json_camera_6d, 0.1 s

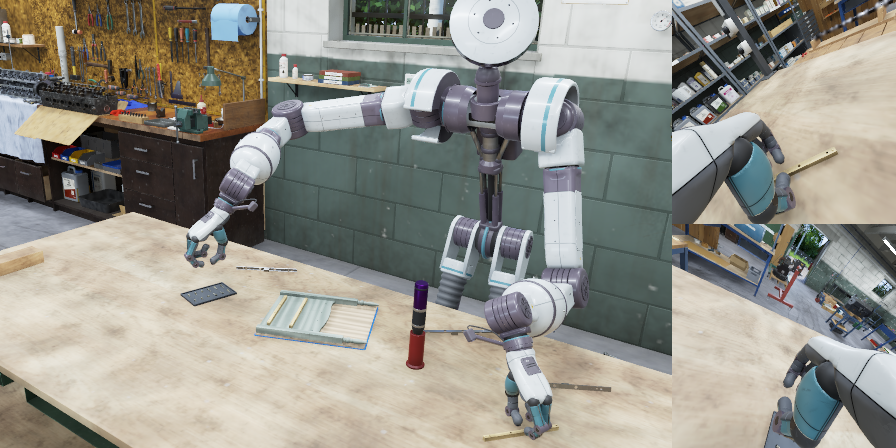R -379 121 1762, -3 94 33, -82 17 -55, 7, tips 24 39 133, 27 78 135, 9 54 93. L 406 446 1297, -1 96 27, -35 -25 90, 7, tips 24 -39 133, 26 -78 135, 9 -54 93. Base. Camera 1608, 3 -94 -33
{"right": {"position": [-0.379, 0.121, 1.762], "rotation": [0.578, 0.284, -0.765, -0.815, 0.170, -0.554], "gripper": 0.007, "thumb": [0.024, 0.039, 0.133], "index": [0.027, 0.078, 0.135], "middle": [0.009, 0.054, 0.093]}, "left": {"position": [0.406, 0.446, 1.297], "rotation": [-0.936, 0.089, -0.341, -0.352, -0.251, 0.902], "gripper": 0.007, "thumb": [0.024, -0.039, 0.133], "index": [0.026, -0.078, 0.135], "middle": [0.009, -0.054, 0.093]}, "base": [0.000, 0.000, 0.000]}

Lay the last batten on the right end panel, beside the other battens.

{"right": {"position": [-0.379, 0.121, 1.762], "rotation": [0.578, 0.284, -0.765, -0.815, 0.170, -0.554], "gripper": 0.007, "thumb": [0.024, 0.039, 0.133], "index": [0.027, 0.078, 0.135], "middle": [0.009, 0.054, 0.093]}, "left": {"position": [0.405, 0.448, 1.299], "rotation": [-0.937, 0.083, -0.338, -0.348, -0.251, 0.903], "gripper": 0.007, "thumb": [0.024, -0.039, 0.133], "index": [0.026, -0.078, 0.135], "middle": [0.009, -0.054, 0.093]}, "base": [0.000, 0.000, 0.000]}
